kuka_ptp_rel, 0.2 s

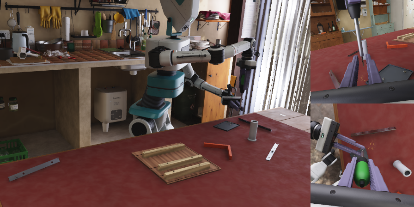R joints 97 -5 -83 59 -87 100 23, 500 63 239, 0 -1 -100, 66 -75 1, 30. L joints 12 39 -33 92 -45 38 -99, 495 70 101, 43 -90 -4, -90 -43 0, 20. Torso joints 343. Base. Camera 589 -1949 702, -29 91 -29, 95 31 5

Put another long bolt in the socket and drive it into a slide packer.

R: GRIP(0.0)
L: PTP_REL {A1 -0.19, A2 0.07, A3 0.21, A4 -0.06, A5 0.10, A6 0.22, A7 -0.15}
